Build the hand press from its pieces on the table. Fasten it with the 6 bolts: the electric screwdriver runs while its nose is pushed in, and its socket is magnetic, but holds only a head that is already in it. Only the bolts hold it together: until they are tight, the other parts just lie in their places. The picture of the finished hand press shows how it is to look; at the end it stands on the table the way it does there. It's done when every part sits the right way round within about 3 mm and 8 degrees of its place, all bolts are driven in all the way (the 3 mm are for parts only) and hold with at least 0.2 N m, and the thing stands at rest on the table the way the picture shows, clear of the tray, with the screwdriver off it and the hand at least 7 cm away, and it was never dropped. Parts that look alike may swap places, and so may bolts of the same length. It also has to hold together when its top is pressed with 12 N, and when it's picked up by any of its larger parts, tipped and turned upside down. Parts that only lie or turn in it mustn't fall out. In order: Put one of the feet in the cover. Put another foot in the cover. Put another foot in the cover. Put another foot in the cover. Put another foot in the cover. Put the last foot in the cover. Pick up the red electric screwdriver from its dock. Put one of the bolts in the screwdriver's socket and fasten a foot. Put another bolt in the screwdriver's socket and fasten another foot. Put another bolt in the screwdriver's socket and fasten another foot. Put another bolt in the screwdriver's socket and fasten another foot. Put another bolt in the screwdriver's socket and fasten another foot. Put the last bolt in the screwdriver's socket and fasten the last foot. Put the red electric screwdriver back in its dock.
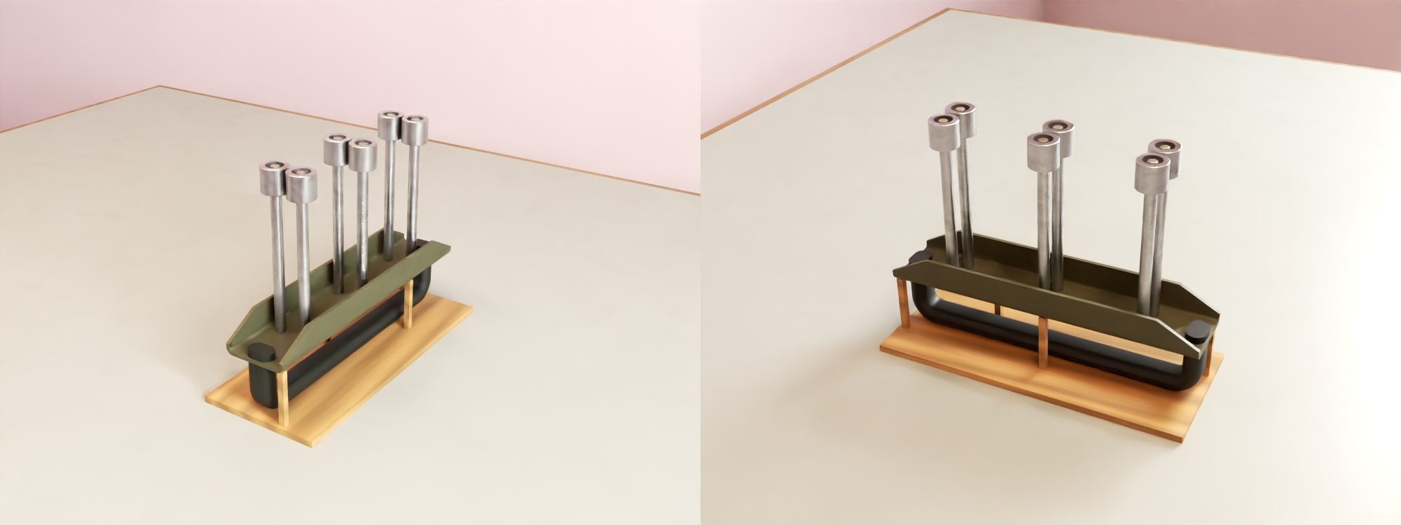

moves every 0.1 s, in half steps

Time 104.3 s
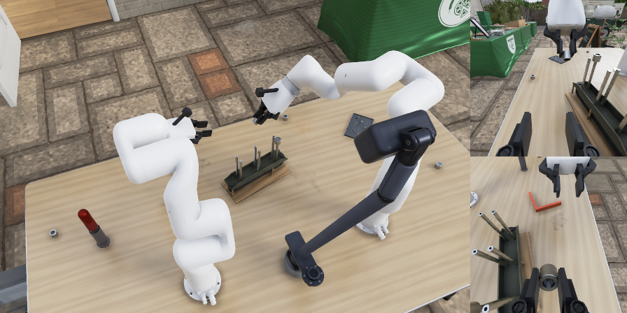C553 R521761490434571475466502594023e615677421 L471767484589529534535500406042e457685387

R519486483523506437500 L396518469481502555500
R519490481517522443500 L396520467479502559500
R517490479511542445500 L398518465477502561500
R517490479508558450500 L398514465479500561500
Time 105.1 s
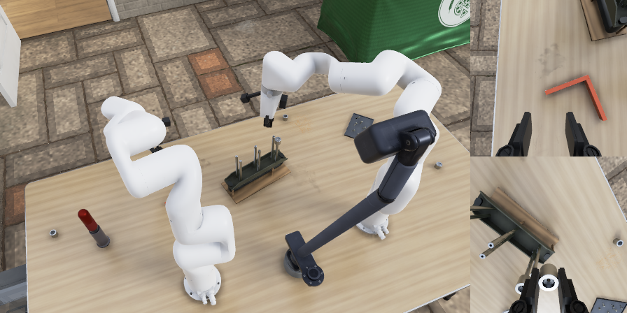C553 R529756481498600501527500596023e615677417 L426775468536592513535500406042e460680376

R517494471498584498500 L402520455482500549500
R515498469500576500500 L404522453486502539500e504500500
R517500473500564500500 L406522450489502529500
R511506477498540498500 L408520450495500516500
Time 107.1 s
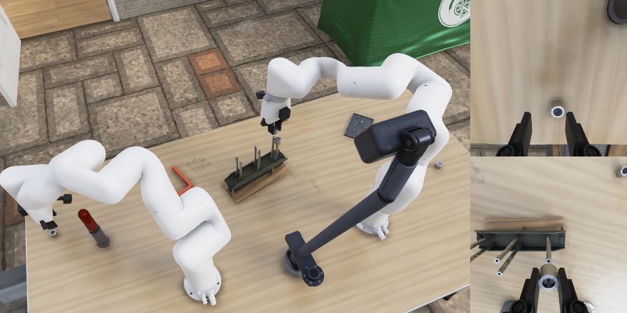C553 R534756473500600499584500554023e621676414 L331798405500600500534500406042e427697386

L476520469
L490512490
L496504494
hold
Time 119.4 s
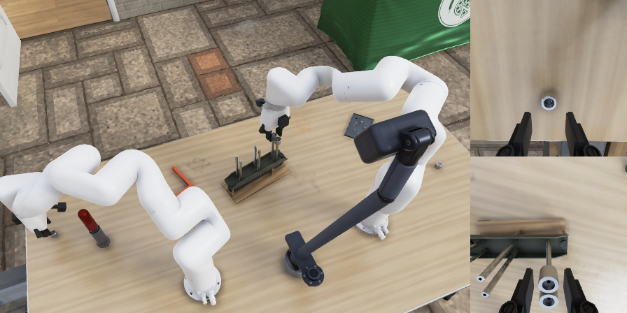C553 R534766473500600499584500554038e619676415 L327802399500600501535501406042e425700387

hold
hold
R500490498 L504508502
R502476500 L506520502
R509468512 L508532504
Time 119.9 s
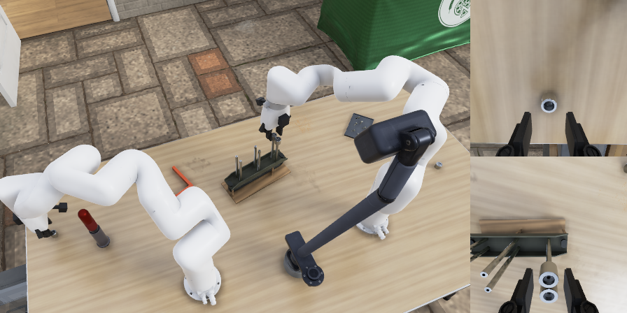C553 R534763473500600499584500554038e620676414 L327803399500600501535501406042e425700387

R521470527 L508536502
R542478548500500500500 L506532500
R561488561 L502522500500500500460
R575500570 L500514500500500500460
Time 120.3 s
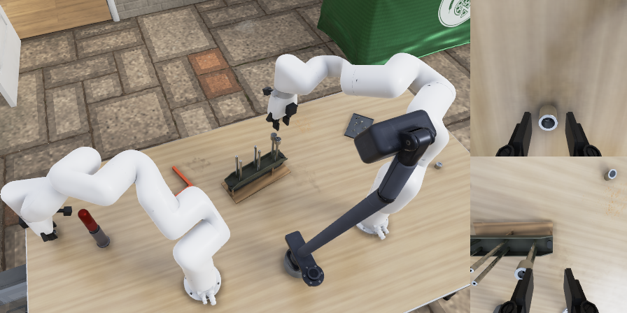C553 R543758482500600500584500554038e622676414 L328810399500600500535500406041e423702388

R577508568 L500506500500500500460
R581514564e516500507
R585514560500500500504
R587516556
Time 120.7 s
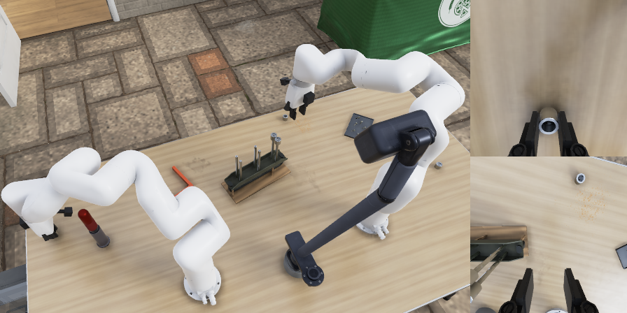C553 R558760495500600499584501554038e625676415 L328811399500600500535500406023e423702388

R593518552
R594520548
R592520544
R596524541
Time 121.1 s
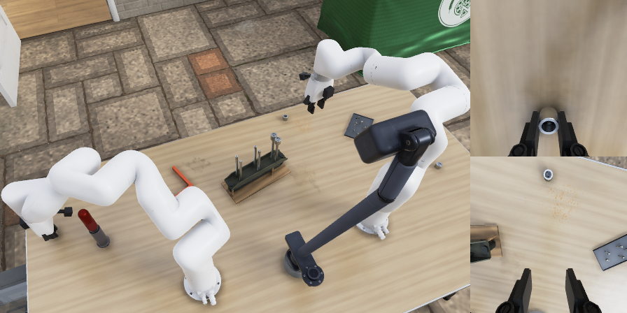C553 R578764506500600499584501554042e627676415 L328811399500600500535500406023e423702388

R594524536
R596522531
R599524527
R597526519
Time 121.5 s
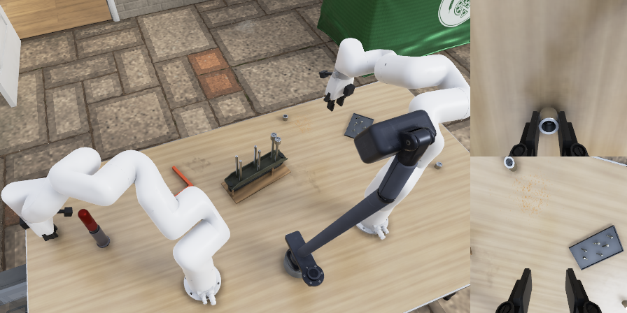C553 R602770515500600499584501554042e628676417 L328811399500600500535500406023e423702388

R599526515
R603524513
R599526509
R602528503
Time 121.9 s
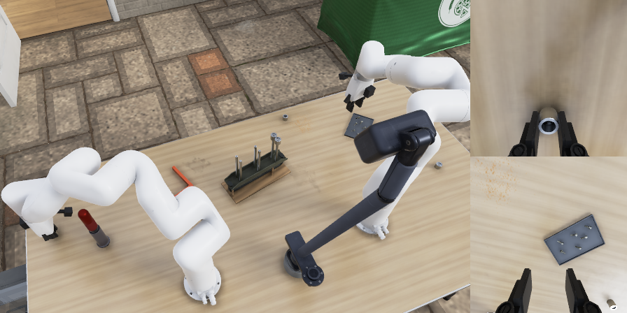C553 R623776518500600499584501554042e628676418 L328811399500600500535500406023e423702388

R604528499
R600528493
R600530489
R601530485
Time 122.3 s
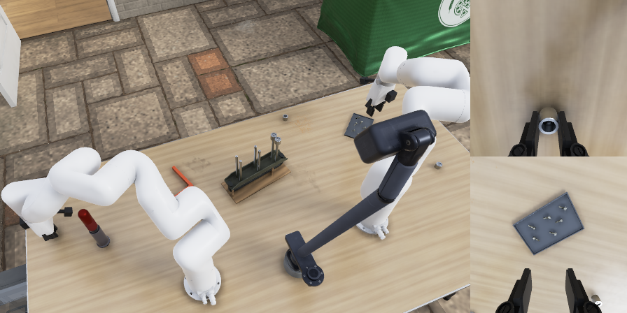C553 R645782517500600499584501554042e627677422 L328811399500600500535500406023e423702388

R599530481
R597528477
R595528473
R595528469e490508537
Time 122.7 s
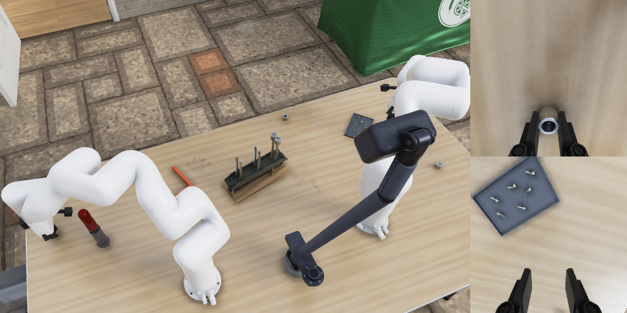C553 R667788512500600500584501554042e625678428 L328811399500600500535500406023e423702388

R592530466
R594530461
R590532458
R582532458
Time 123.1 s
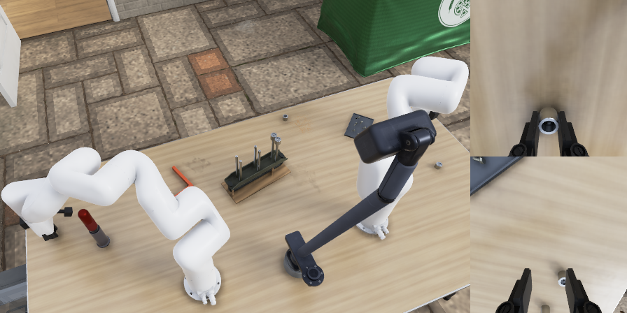C553 R685794505500600500584501554042e625681437 L328811399500600500535500406023e423702388

R574532456
R556526463
R533520478
R514512493
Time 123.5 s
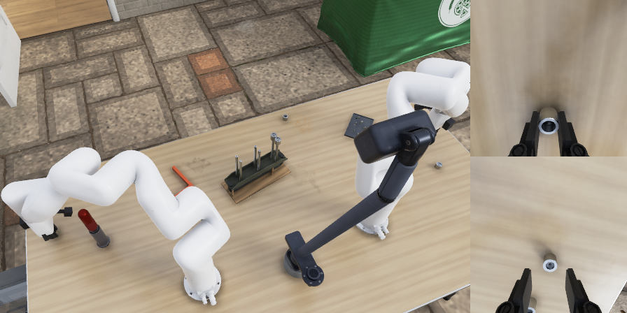C553 R699801497500600500584500554042e628684443 L328811399500600500535500406023e423702388

hold
hold
hold
R500500500
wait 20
R500502498
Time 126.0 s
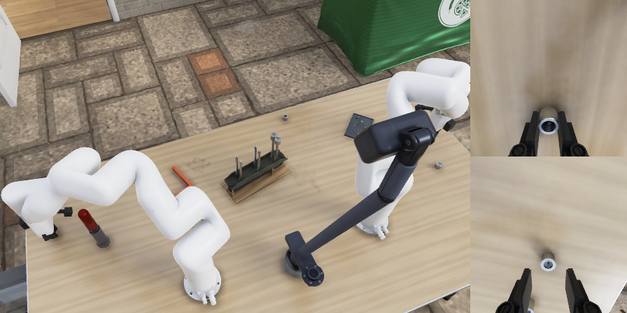C553 R700801497500600500584500554042e628684444 L328811399500600500535500406023e423702388

R500510498
R500522498
R500532498
R502536498
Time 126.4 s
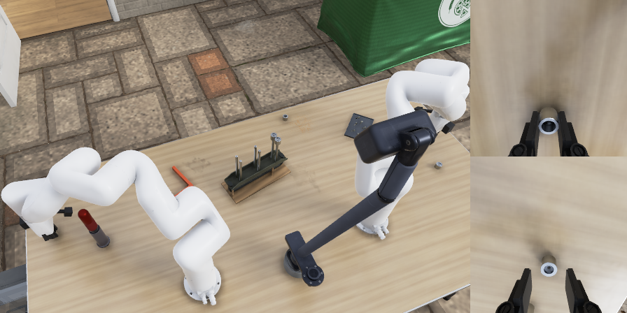C553 R700806496500600500584500554042e628685447 L328811399500600500535500406023e423702388

R502532498
R500522500
R500510500
hold
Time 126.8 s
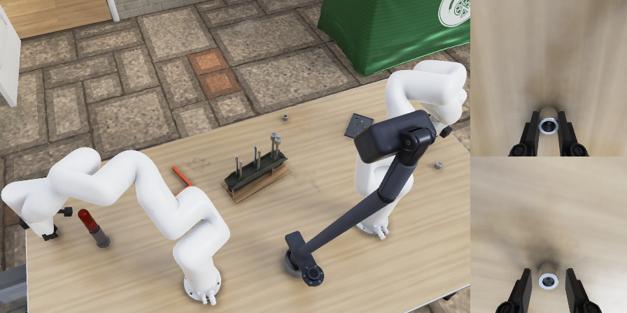C553 R700811496500600500584500554042e629688450 L328811399500600500535500406023e423702388

hold
R500500500500500500460
R500500500500500500460
R500500500500500500460
hold
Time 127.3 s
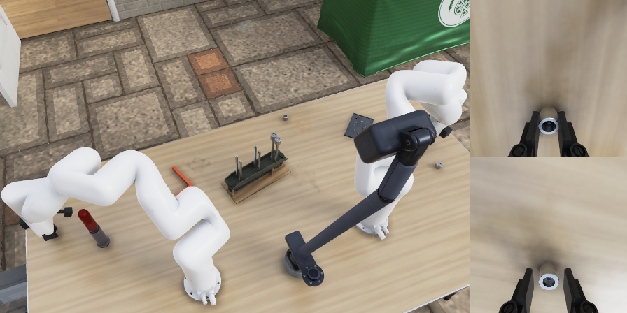C553 R700811496500600500584500554033e629687450 L328811399500600500535500406023e423702388

R500500500500500500467
hold
hold
hold
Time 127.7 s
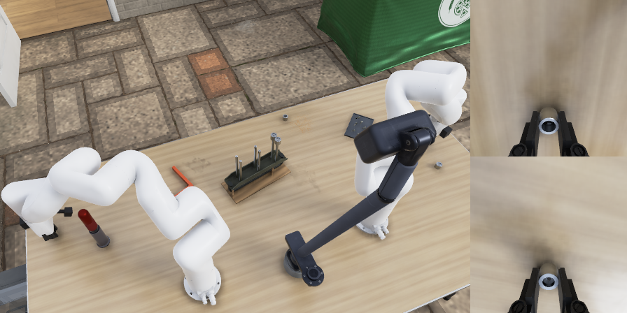C553 R700811496500600500584500554023e629687450 L328811399500600500535500406023e423702388

hold
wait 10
R500496500
R500484500
R492472500e489488481
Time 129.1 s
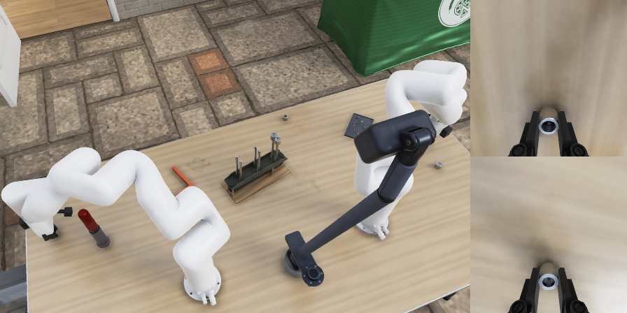C553 R700809496500600500584500554023e629687449 L328811399500600500535500406023e423702388

R476464495
R451460488500500500500
R431452485
R411450482
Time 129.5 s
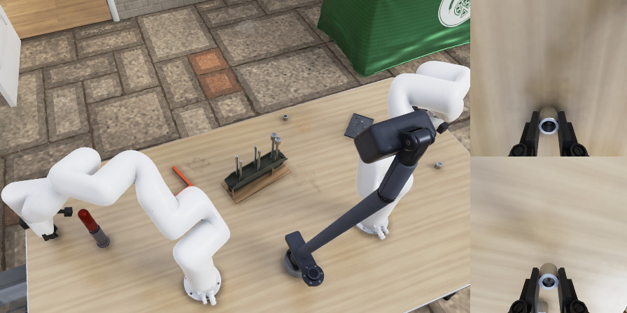C553 R691800494500600501584499554023e627680435 L328811399500600501535501406023e423702388

R399454479498500502500
R399460477
R399456479
R403452481
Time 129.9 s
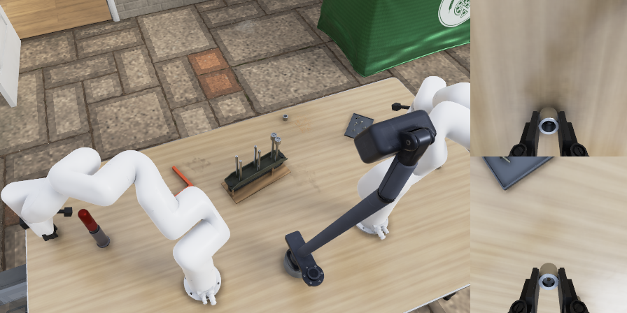C553 R669791489500600501584500554023e640678401 L328811399500600501535500406023e423702388

R405454479
R403456479
R399458479
R397458479
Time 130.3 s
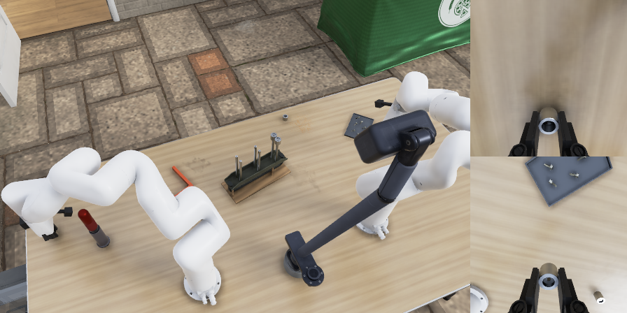C553 R648781485500600501584500554023e642683384 L328811399500600500535500406023e423702388

R399460479
R399460479
R401462477498500500500
R399458479
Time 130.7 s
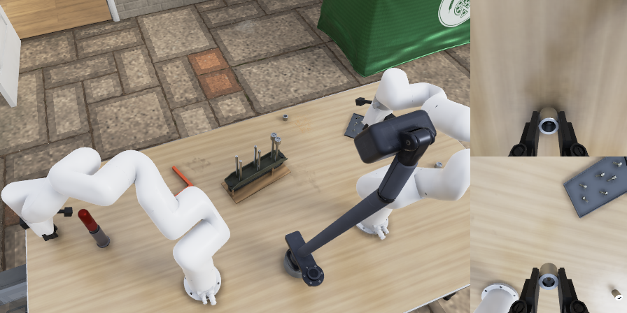C553 R626773480500600500584500554023e645687377 L328811399500600500535500406023e423702388

R397460479
R399462479
R397462477
R395462479
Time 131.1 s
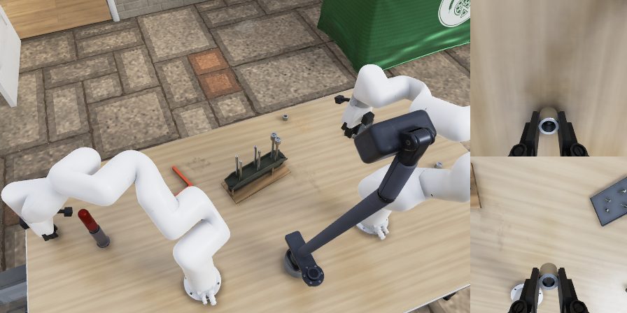C553 R604765474500600500584499554023e647688377 L328811399500600500535500406023e423702388

R397466479
R393466479
R393466479e488480541
R393468479
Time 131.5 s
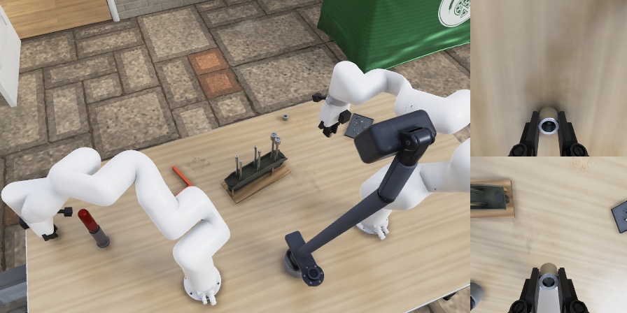C553 R582758470500600500584500554023e645684384 L328811399500600500535500406023e423702388

R399470479
R399472479
R393474479
R393478479
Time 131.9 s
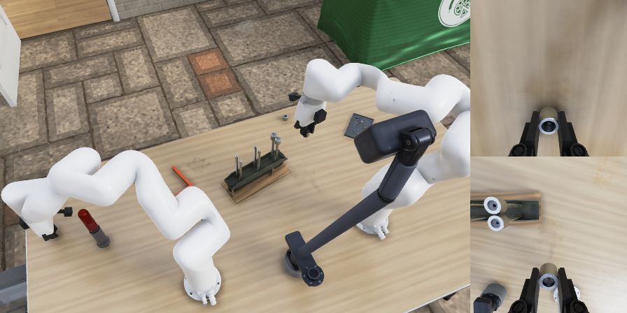C553 R559752465500600500584500554023e637679393 L328811399500600500535500406023e423702388

R395482477
R395486477
R395492477
R397502479
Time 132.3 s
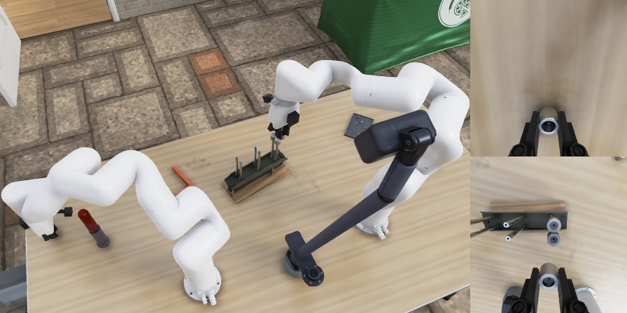C553 R537748460500600499584500554023e626676403 L328811399500600500535500406023e423702388

R405520479
R427534485
R458536492
R484528497
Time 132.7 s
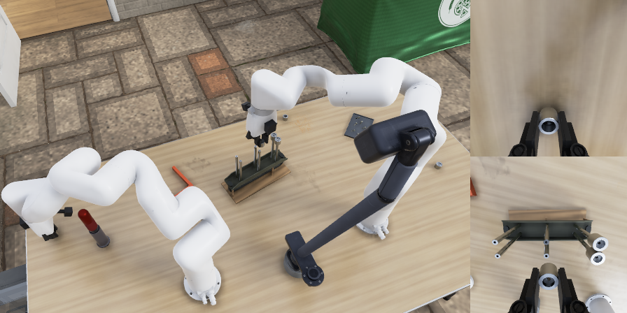C553 R521754456501600499584500554023e616676411 L328811399500600500535500406023e423702388

hold
R500504500
hold
hold
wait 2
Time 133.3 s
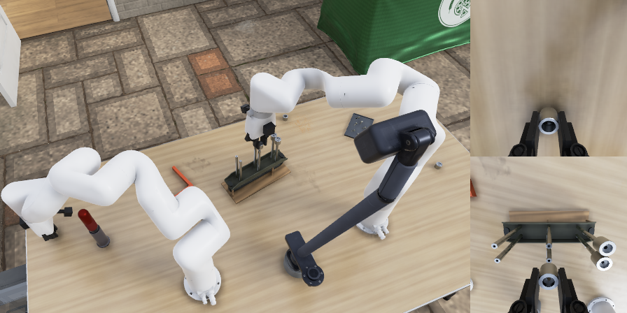C553 R520756456500600499584500554023e616676412 L328811399500600500535500406023e423702388

hold
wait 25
R500504500
R500508500
R500512500
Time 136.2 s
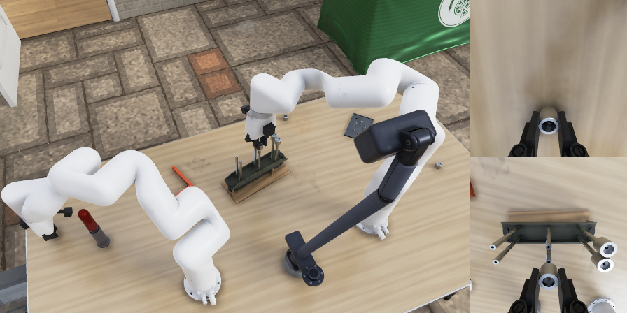C553 R520757456500600499584500554023e616676412 L328811399500600500535500406023e423702388

R500510500
R500510500
R500510500
R500512500
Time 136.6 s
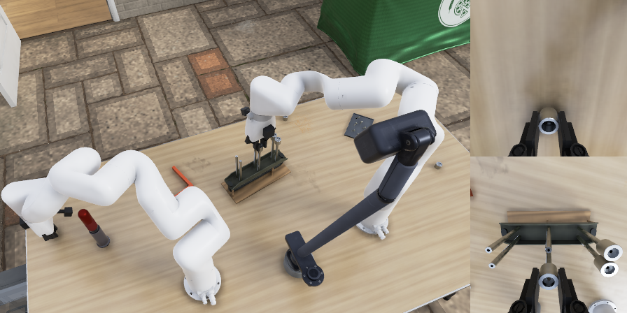C553 R520760456500600499584500554023e615676412 L328811399500600500535500406023e423702388

R500510500
R500510500
R500510500
R500512500
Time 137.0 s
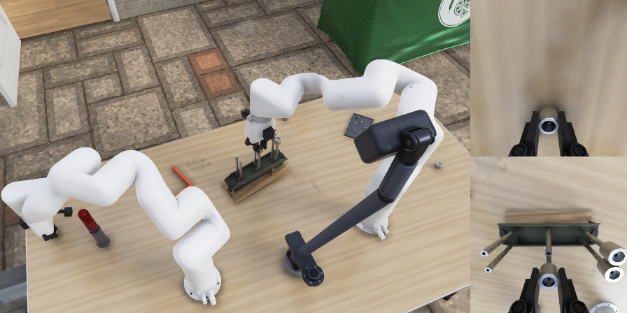C553 R520762456500600499584500554023e615676412 L328811399500600500535500406023e423702388

R500510500
R500510500
R500510500
R502510500
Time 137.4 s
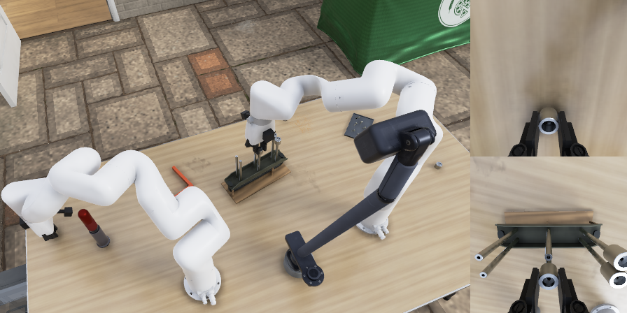C553 R520764456500600500584500554023e614676413 L328811399500600500535500406023e423702388

R502506500
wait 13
R502504500500500500515
hold
hold
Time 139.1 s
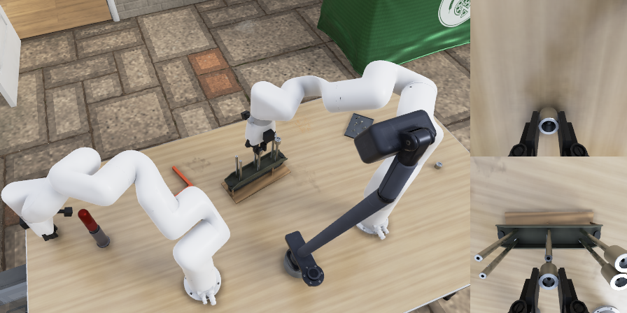C553 R520765456499600500584501554024e615676413 L328811399500600500535500406023e423702388

hold
R498498500
hold
R500490500 L500492502
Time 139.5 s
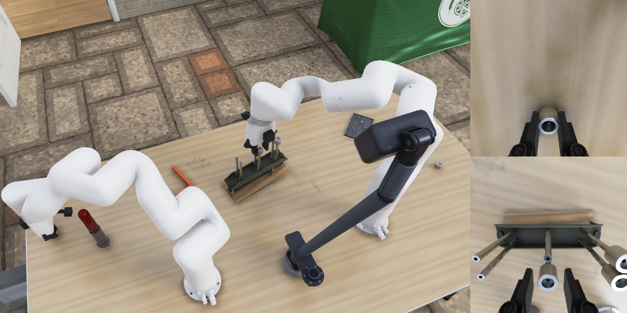C553 R520765456500600500584501554038e614676413 L328811399500600500535500406023e423702388

R500476500 L500480502
R498466504500498500500 L507470512
R501470512500492500500 L523468527
R505472528500478500500 L546468550
